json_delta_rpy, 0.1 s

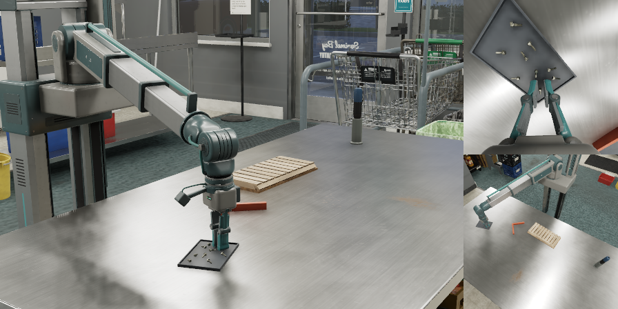R 838 -315 18, 0 0 -100, -93 37 0, 11. Base. Camera 1687 -1411 578, -58 78 -25, 81 59 -1

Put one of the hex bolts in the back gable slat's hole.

{"arm": {"grip": 0.06}}
